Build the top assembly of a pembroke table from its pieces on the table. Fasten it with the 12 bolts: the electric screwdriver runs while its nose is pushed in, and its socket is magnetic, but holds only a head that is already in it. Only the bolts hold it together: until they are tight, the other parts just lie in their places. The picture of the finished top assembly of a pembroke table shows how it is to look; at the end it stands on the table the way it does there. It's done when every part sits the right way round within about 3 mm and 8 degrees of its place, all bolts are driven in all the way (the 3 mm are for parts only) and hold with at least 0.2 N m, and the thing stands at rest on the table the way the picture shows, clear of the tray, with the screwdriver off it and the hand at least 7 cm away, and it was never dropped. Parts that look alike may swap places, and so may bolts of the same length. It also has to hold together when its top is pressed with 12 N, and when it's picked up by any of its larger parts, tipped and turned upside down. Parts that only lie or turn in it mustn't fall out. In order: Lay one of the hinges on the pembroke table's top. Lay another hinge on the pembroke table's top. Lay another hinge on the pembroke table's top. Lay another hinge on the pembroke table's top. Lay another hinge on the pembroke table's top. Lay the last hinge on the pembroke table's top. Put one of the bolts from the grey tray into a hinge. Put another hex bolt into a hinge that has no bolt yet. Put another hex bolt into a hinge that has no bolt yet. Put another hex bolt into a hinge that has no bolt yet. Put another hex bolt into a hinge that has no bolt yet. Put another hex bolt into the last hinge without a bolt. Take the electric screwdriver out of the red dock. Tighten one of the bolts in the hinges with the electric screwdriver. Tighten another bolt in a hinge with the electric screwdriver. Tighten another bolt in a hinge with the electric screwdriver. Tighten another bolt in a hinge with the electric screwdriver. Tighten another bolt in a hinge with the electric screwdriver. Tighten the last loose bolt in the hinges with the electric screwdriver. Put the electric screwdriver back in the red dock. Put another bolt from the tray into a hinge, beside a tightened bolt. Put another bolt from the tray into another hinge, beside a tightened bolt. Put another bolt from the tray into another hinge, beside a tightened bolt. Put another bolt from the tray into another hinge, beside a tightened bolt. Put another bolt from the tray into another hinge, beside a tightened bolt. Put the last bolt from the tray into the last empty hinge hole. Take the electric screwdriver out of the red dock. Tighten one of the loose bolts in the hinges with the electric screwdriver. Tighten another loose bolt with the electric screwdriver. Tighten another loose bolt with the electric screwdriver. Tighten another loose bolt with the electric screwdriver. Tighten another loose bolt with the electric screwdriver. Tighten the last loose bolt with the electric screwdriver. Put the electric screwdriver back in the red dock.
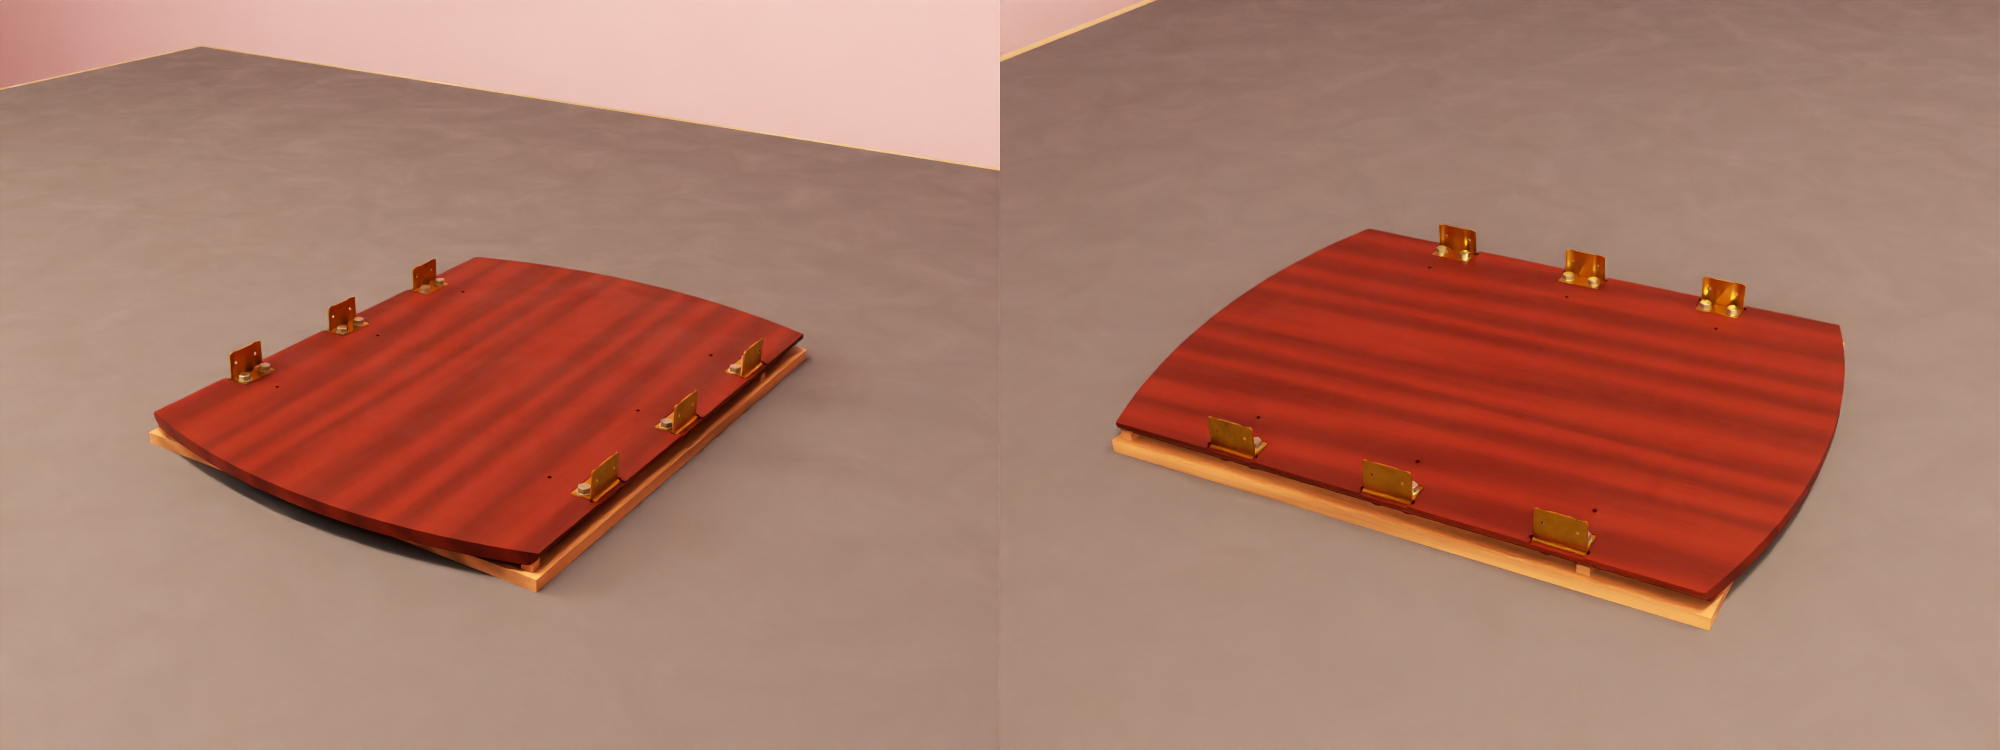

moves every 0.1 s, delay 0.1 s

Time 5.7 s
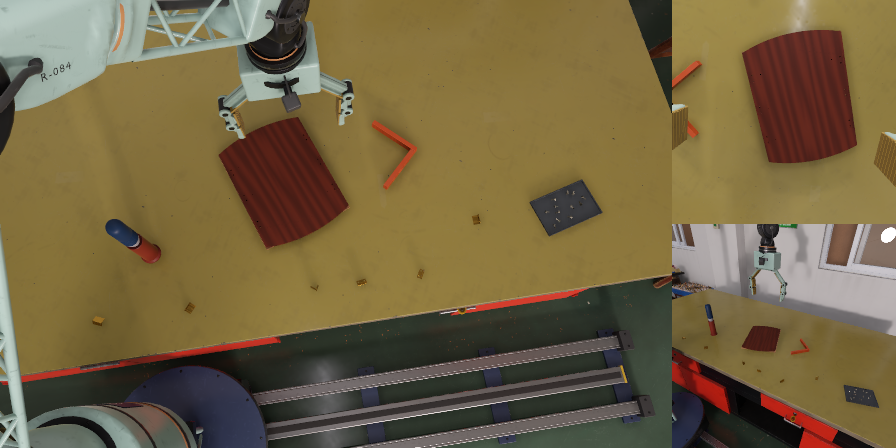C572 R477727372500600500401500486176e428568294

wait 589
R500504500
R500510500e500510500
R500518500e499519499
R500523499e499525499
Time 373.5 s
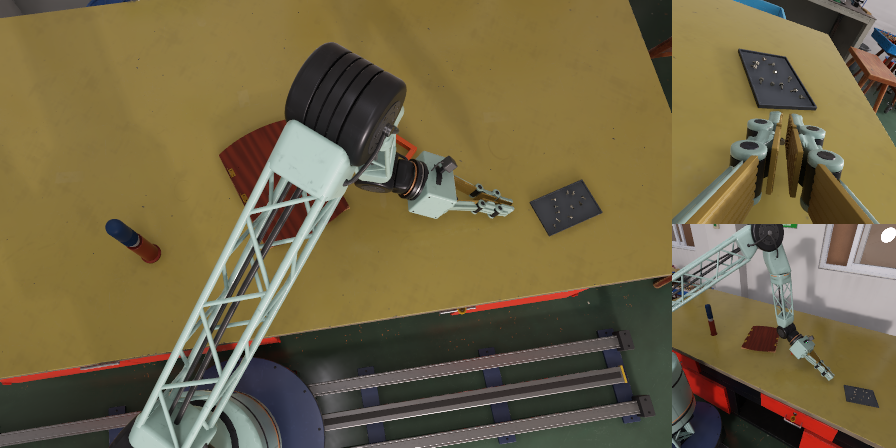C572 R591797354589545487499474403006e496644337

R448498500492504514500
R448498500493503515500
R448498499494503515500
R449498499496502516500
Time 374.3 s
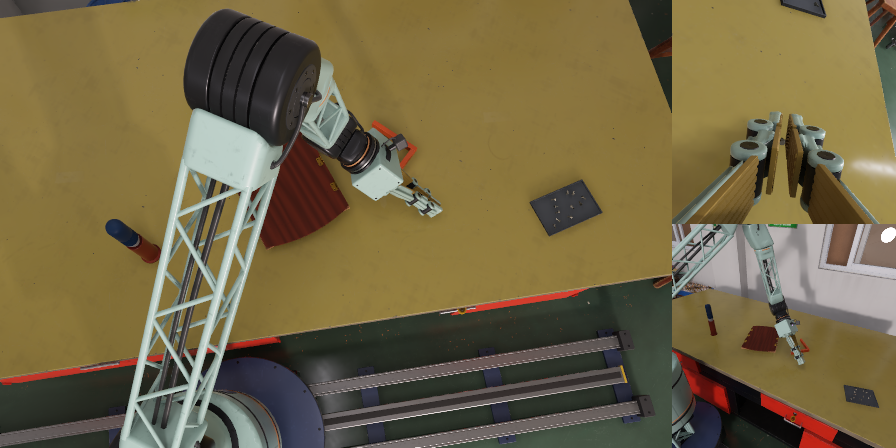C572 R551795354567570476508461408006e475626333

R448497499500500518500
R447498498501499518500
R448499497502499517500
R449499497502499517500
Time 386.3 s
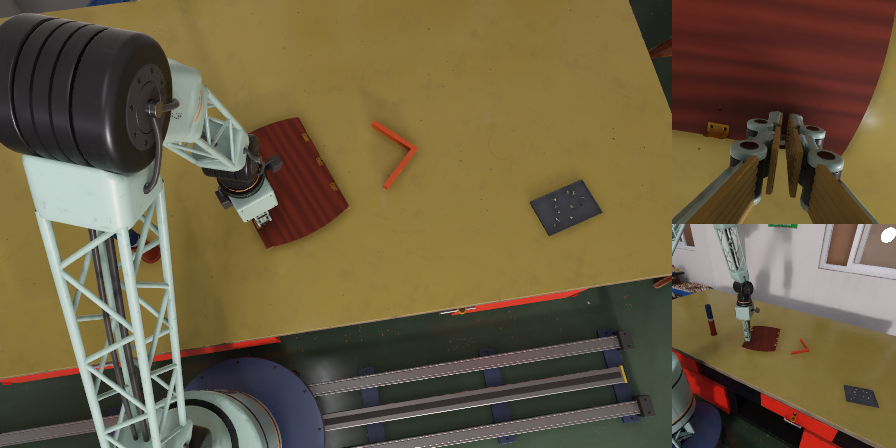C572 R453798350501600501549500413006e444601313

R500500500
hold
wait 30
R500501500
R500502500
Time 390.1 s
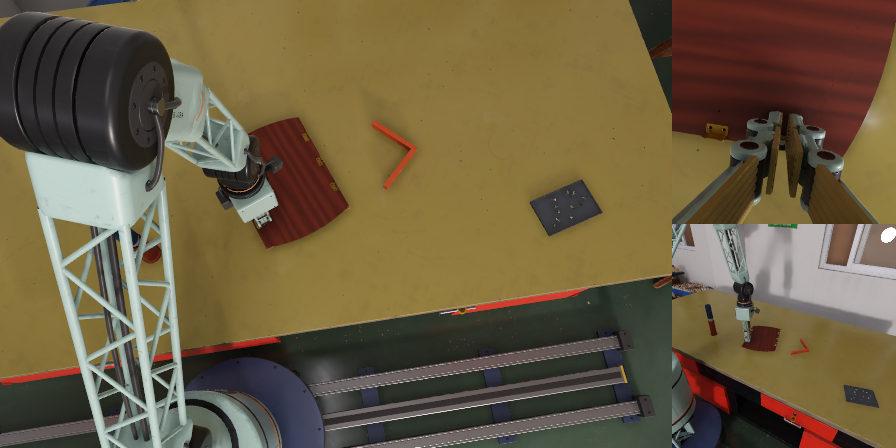C572 R453799350501600501549500413006e444602314

R500502500
hold
hold
hold
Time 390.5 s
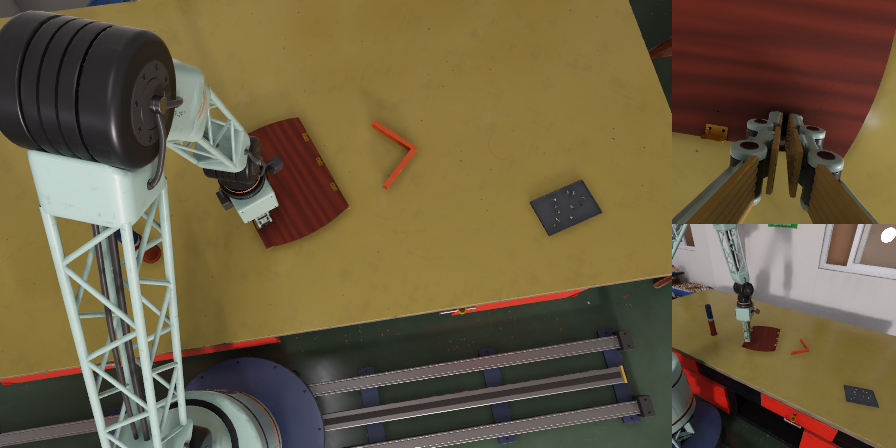C572 R453799350501600501549500413006e444602314

hold
hold
hold
hold
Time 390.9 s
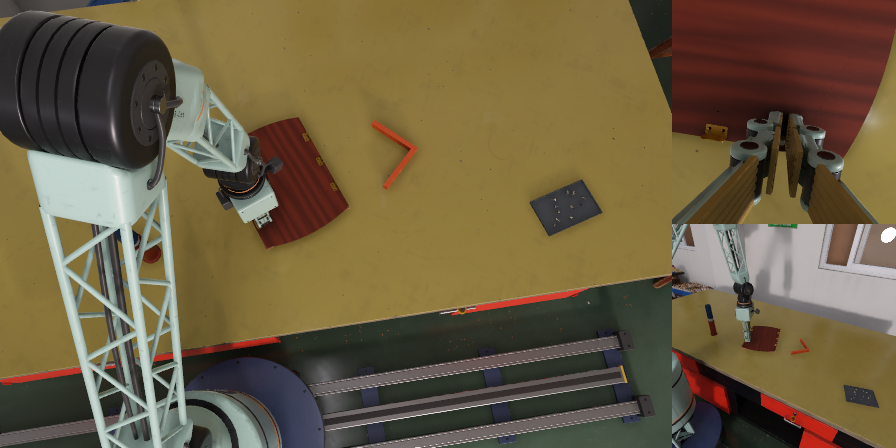C572 R453799350501600501549500413006e444602314

hold
hold
hold
hold
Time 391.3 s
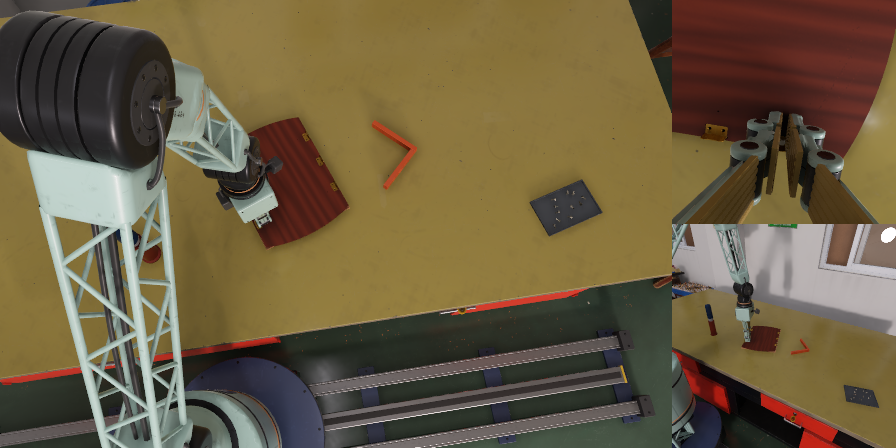C572 R453799350501600501549500413006e445602314

hold
hold
hold
hold
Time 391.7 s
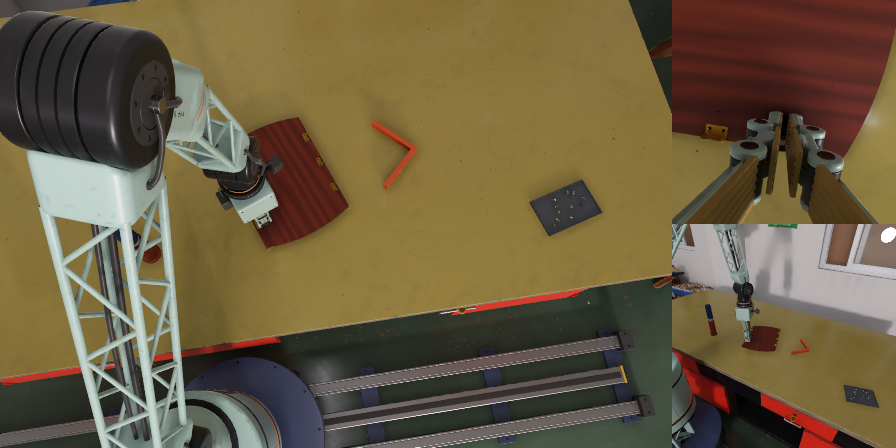C572 R453799350501600501549500413006e444602314

hold
hold
hold
hold
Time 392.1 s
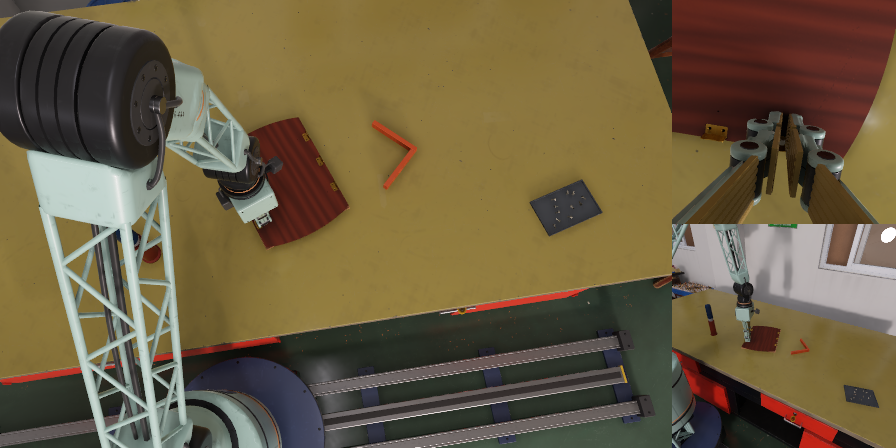C572 R453799350501600501549500413006e444602314

hold
hold
hold
hold
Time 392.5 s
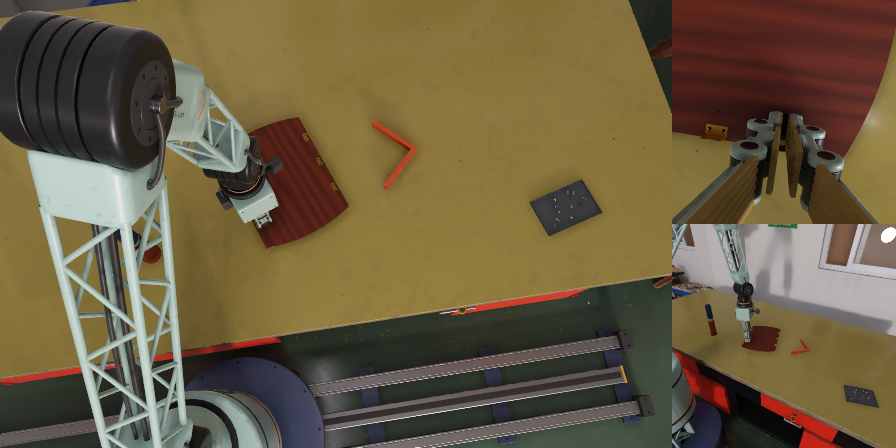C572 R453799350501600501549500413006e444602314

hold
hold
hold
hold
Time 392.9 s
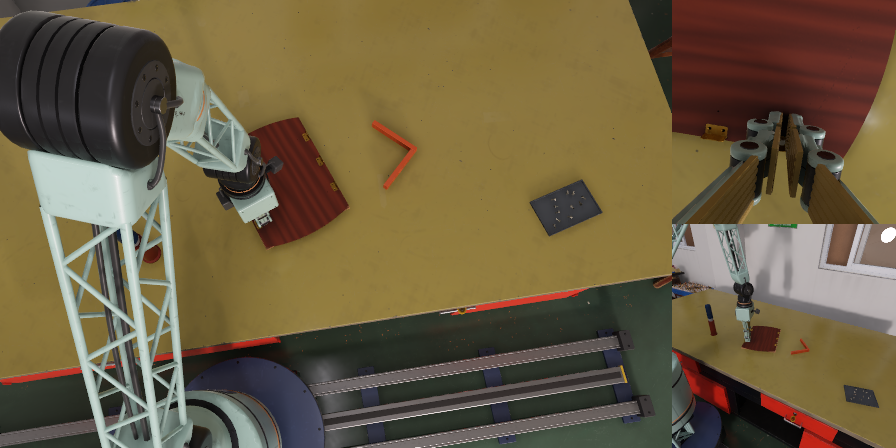C572 R453799350501600501549500413006e444602314

hold
hold
hold
hold
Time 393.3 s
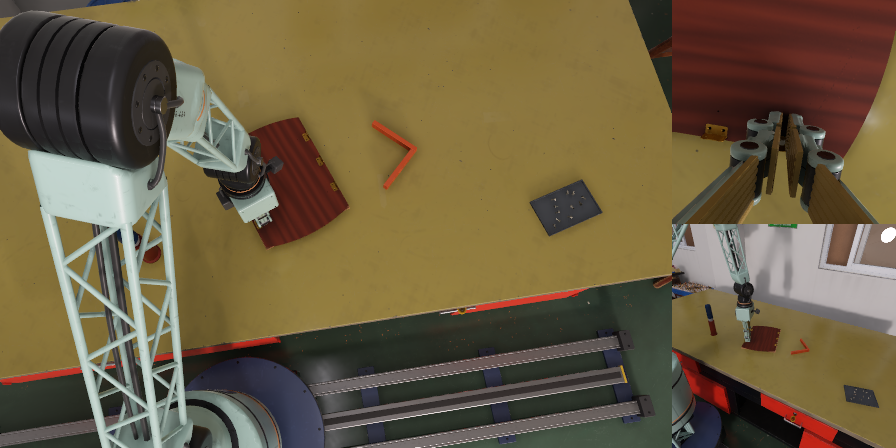C572 R453799350501600501549500413006e444602314

hold
hold
R500501500500500499509
hold
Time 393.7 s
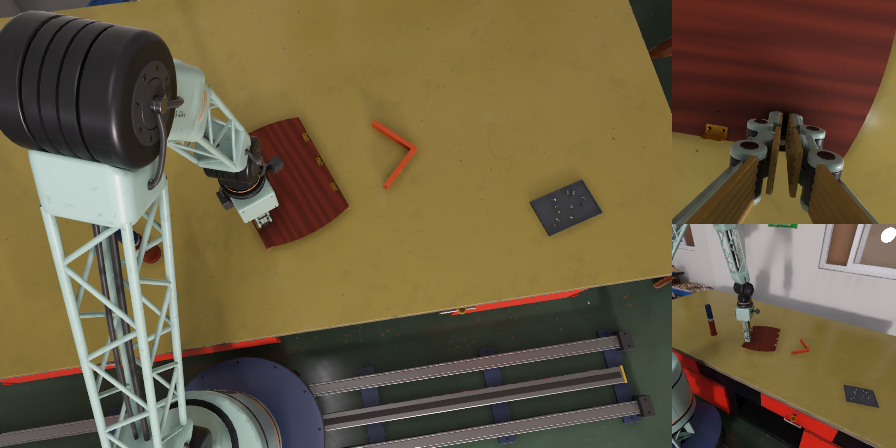C572 R453799350501600501549500413006e445602314

R500501500500500500500
hold
hold
hold
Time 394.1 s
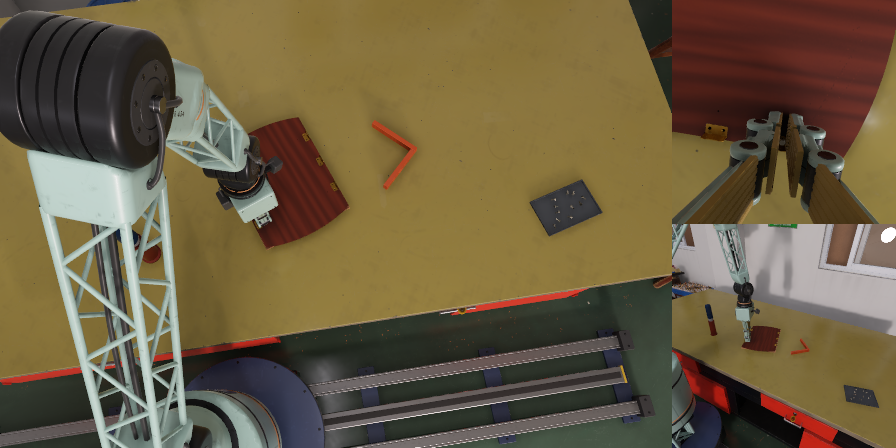C572 R453799350501600501549500413007e444602314

R500501500500500500515
R500501500500500500504
hold
R500501500
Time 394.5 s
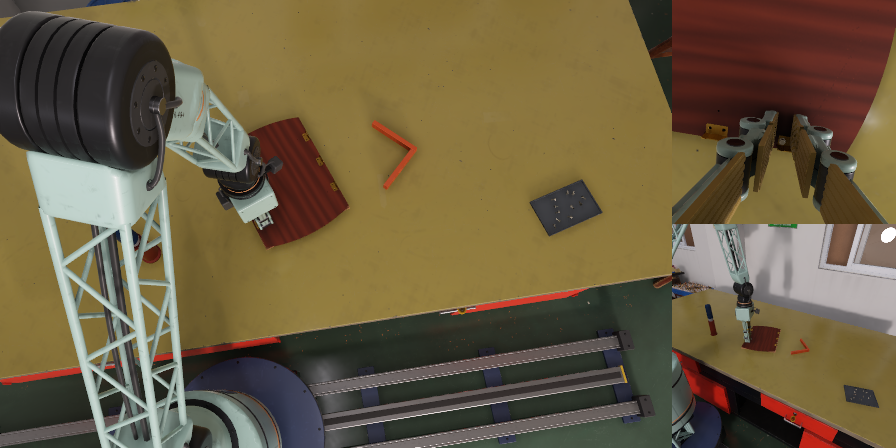C572 R453799350501600501549500413020e444602314

hold
R500502500
hold
hold
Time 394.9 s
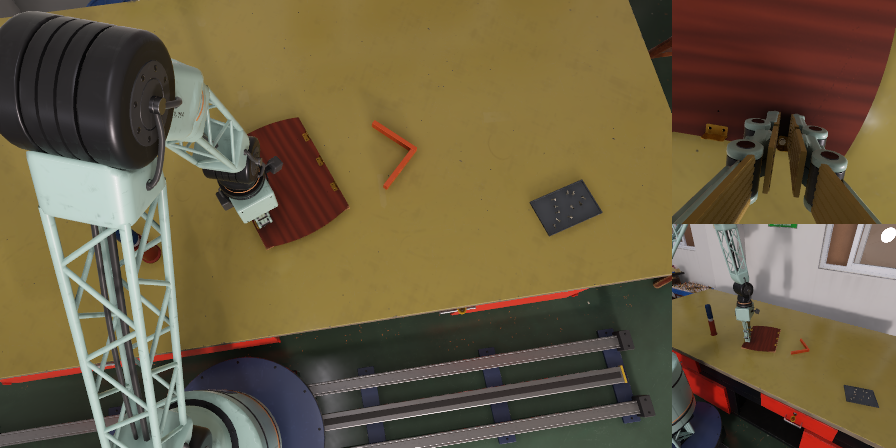C572 R453799350501600501549500413010e444602314

hold
hold
R500501500
R500499500
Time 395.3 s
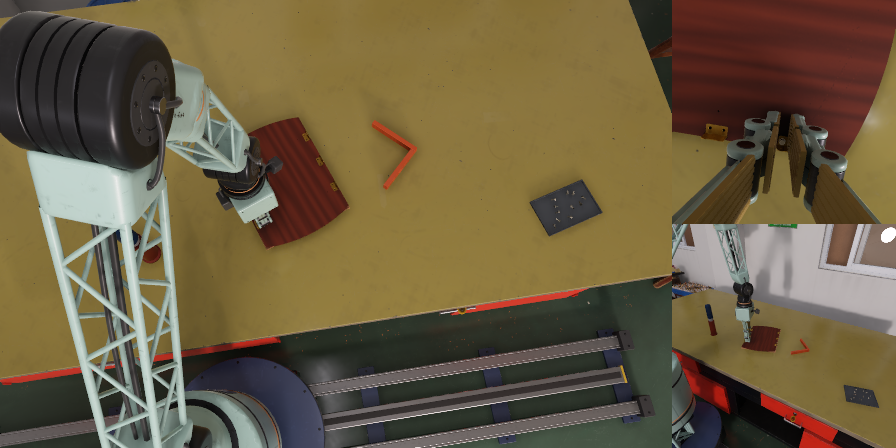C572 R453799350501600501549500413011e444602314

R500496500
R500494500
R500495500
hold
